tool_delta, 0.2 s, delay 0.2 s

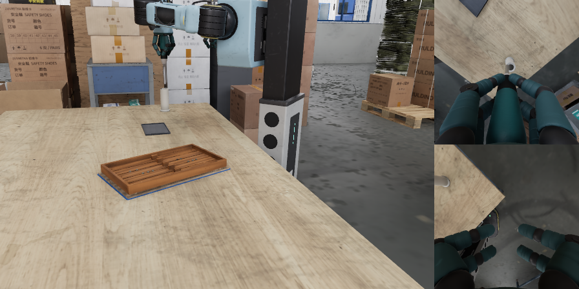R -13 134 1901, 0 100 0, 49 0 87, 30, tips 19 -23 109, 19 23 109, -19 23 109, -19 -23 109. L -240 135 1684, 0 100 -1, -86 1 51, 5, tips 19 11 130, 19 -10 131, -19 -8 130, -19 9 131. Base. Camera 411, 1 32 95, 100 -2 0

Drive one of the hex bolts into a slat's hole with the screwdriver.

R498498499500500500501t500500500i500500500m500500500r500500500 L502498498500500500495t500489496i501518491m501515492r501484492 B452549499
